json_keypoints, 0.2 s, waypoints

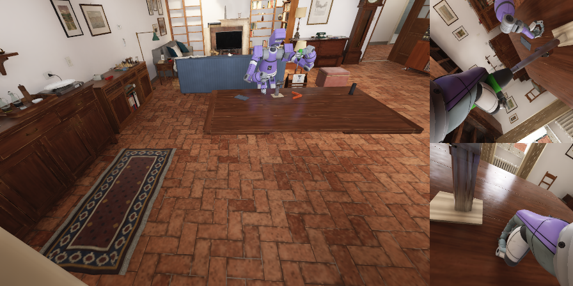R 585 -124 754, 6 18 -98, 96 -26 1, 0, tips 18 41 105, 19 54 107, 7 45 63, -10 43 57. L 604 174 1147, 96 -25 -9, 25 96 8, 0, tips 14 -39 123, 17 -47 124, 7 -40 76, -10 -39 73. Base. Camera 2657 -526 1571, -80 -9 -59, -7 100 -5
{"right": {"points": [577.5, -145.2, 872.4, 574.9, -121.6, 754.3, 594.2, -126.8, 754.5], "thumb": [18.1, 40.7, 105.1], "index": [18.9, 54.0, 106.9], "middle": [6.6, 44.5, 63.3], "ring": [-9.8, 43.1, 56.6]}, "left": {"points": [487.8, 204.1, 1158.4, 606.1, 184.1, 1147.9, 601.0, 164.9, 1146.4], "thumb": [13.9, -39.5, 122.8], "index": [17.5, -47.2, 124.3], "middle": [6.7, -40.1, 75.8], "ring": [-9.6, -38.8, 73.1]}, "base": [0.0, 0.0, 0.000]}

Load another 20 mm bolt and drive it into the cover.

{"right": {"points": [576.7, -144.9, 874.4, 573.9, -121.2, 756.3, 593.4, -126.5, 756.5], "thumb": [17.9, 42.6, 103.8], "index": [19.0, 51.2, 105.7], "middle": [6.6, 44.6, 63.2], "ring": [-9.8, 43.2, 56.6]}, "left": {"points": [487.8, 204.0, 1159.7, 606.1, 184.1, 1148.3, 601.0, 164.8, 1146.7], "thumb": [22.1, -65.2, 111.8], "index": [22.6, -22.1, 110.3], "middle": [6.9, -40.9, 70.9], "ring": [-9.7, -40.5, 66.0]}, "base": [-0.1, 0.1, 0.000]}
